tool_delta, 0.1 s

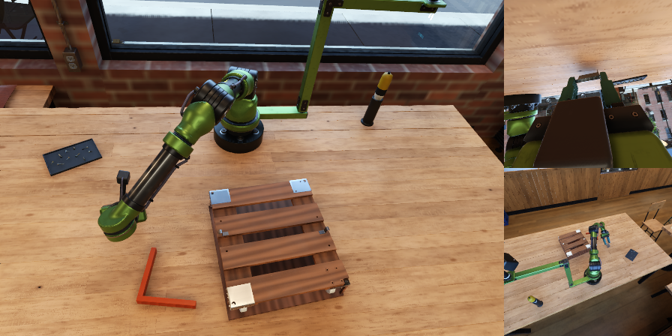R -263 739 501, -20 72 66, -96 0 -29, 44. Camera 778, 6 74 67, 100 -8 0

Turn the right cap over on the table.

R506500503500519500498
